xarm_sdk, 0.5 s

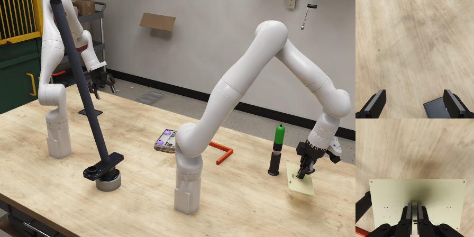R 322 -663 128, 4 23 -97, -92 -38 -13, 7. L 472 419 126, 0 -46 -89, -93 32 -17, 85. Camera -912 -861 917, 77 46 -45, 52 -85 2
right.set_servo_cartesian([322.3, -662.7, 127.5, -172.6, 11.1, -66.3])
right.set_gripper_position(68)
left.set_servo_cartesian([471.9, 418.8, 125.9, -169.4, -25.7, -113.4])
left.set_gripper_position(846)

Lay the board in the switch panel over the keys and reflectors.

right.set_servo_cartesian([270.9, -587.0, 152.5, -170.7, 7.0, -46.3])
right.set_gripper_position(4)
left.set_servo_cartesian([444.5, 503.8, 87.3, -179.1, -2.5, -119.5])
